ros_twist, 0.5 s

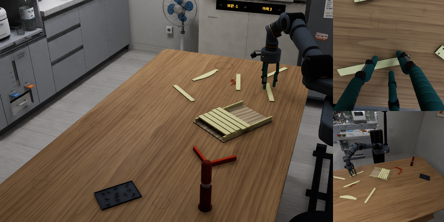R 448 -481 26, 0 0 -100, 74 -68 -1, 56. Base. Camera 183 1482 945, 35 -80 -49, -92 -39 -2

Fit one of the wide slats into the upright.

twist: {linear: {x: 0.000, y: 0.001, z: -0.014}, angular: {x: 0.00, y: 0.00, z: 0.00}}
gripper: {position: 0.056}
cmd_vel: {linear: {x: 0.000, y: 0.000}, angular: {z: 0.000}}
